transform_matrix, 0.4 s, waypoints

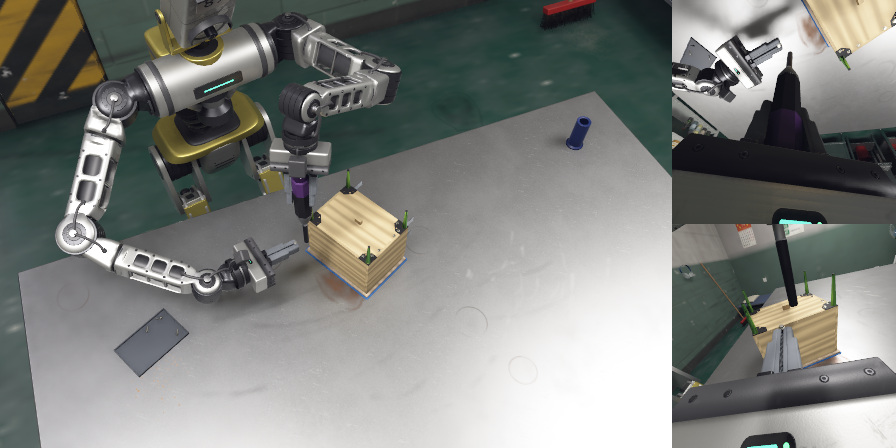R 456 -17 935, -1 100 -9, 100 1 0, 2. L 481 5 1131, 24 -18 -95, 62 78 1, 34. Base. Camera 1176 -326 2148, -49 29 -82, 52 85 -1
right matrix: 0.002 1.000 -0.012 0.456 0.088 0.011 0.996 -0.017 0.996 -0.003 -0.087 0.935; gripper: 0.002
left matrix: -0.746 0.620 0.243 0.481 0.593 0.785 -0.182 0.005 -0.304 0.009 -0.953 1.131; gripper: 0.034
base: 0.000 0.000 0.000

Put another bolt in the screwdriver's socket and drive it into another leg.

right matrix: 0.002 1.000 -0.011 0.456 0.088 0.011 0.996 -0.016 0.996 -0.003 -0.088 0.934; gripper: 0.000
left matrix: -0.746 0.621 0.242 0.468 0.593 0.784 -0.184 -0.014 -0.304 0.007 -0.953 1.136; gripper: 0.024
